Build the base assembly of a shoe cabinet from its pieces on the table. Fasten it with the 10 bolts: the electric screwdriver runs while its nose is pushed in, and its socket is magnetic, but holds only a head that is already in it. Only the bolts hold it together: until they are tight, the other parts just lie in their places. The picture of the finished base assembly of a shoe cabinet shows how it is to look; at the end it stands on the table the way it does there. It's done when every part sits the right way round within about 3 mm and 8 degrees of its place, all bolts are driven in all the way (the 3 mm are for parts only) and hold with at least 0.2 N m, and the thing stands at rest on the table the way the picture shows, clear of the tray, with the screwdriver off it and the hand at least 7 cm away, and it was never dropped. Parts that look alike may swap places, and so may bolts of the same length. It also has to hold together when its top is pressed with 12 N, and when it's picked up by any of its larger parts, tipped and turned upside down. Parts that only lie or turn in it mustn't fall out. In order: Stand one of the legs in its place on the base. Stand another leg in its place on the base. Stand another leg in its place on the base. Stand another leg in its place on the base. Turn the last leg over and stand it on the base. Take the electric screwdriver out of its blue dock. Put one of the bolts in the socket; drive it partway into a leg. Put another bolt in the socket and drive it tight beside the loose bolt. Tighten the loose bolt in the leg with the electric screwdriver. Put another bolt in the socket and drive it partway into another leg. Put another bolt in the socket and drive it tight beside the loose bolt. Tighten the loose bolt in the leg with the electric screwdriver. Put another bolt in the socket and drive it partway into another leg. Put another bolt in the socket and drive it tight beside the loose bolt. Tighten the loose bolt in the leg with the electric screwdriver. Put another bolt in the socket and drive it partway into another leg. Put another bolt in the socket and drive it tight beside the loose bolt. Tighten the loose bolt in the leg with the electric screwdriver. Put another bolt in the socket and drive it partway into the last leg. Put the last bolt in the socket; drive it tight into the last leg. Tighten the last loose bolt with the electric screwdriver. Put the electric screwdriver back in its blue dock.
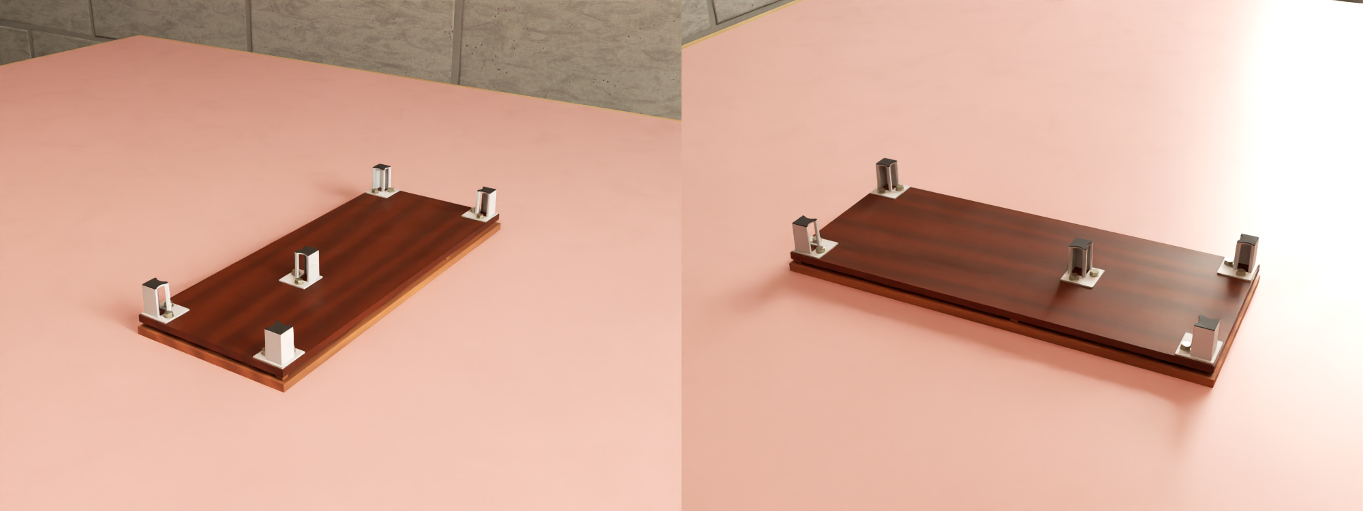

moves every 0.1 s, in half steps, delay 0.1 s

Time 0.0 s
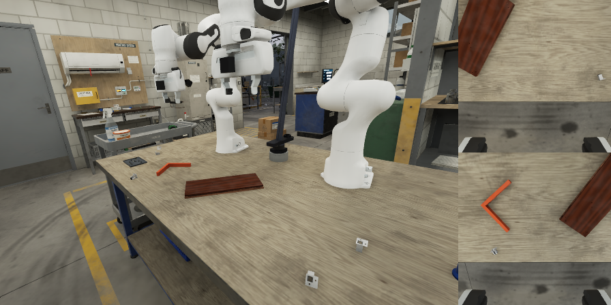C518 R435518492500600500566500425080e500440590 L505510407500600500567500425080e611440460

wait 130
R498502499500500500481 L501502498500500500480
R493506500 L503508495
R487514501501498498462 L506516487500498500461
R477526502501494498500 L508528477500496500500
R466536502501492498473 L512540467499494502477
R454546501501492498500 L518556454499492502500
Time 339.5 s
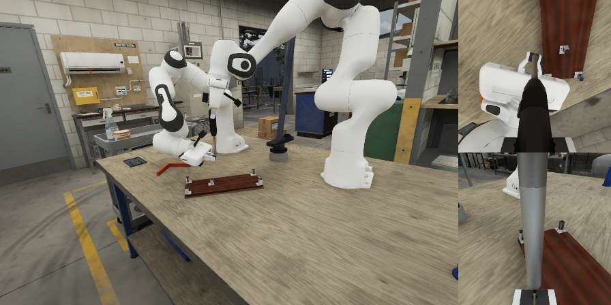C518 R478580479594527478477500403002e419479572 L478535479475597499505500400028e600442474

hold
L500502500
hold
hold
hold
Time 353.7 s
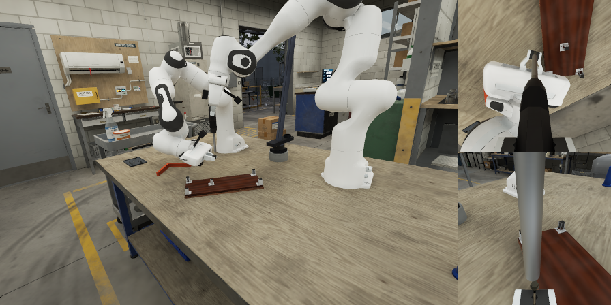C518 R478580479594527478477500403002e419479572 L479533479475597500501500400028e601442473

L503514499
L502504501
hold
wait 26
L500500500
L500502500
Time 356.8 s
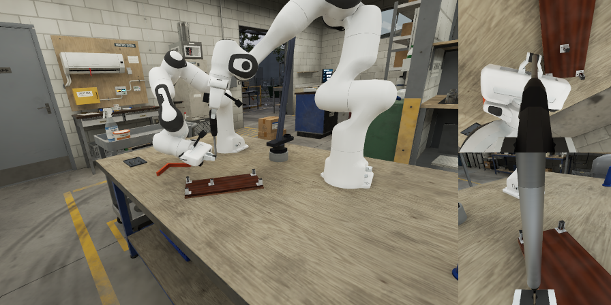C518 R478580479594527478477500403002e419479572 L479535479474597499501500400028e601442473

L500504500
hold
L500502500
hold
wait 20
L500500500500504500500
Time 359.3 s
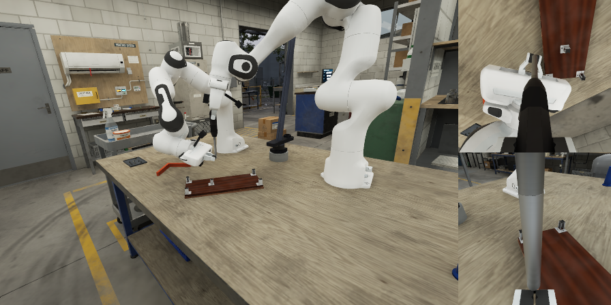C518 R478580479594527478477500403002e419479572 L479536479474597499501500400028e600442473

L500500500500516500500
L500500500500530500500
L500500500500542500500
L500500500500548500500
L500500500499552502500
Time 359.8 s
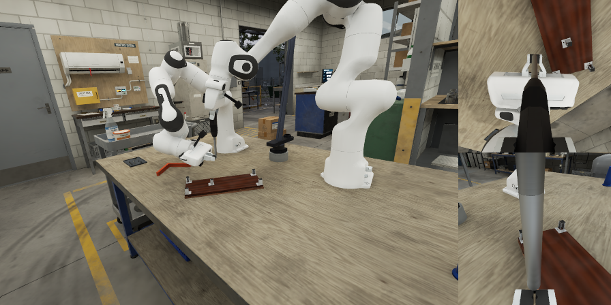C518 R478580479594527478477500403002e419479572 L479536479475597507472499404028e600441469

L500500500499554502500
L500500500500556500500
L498500499498558499500
L500500500498556499500
L500500500499556502500
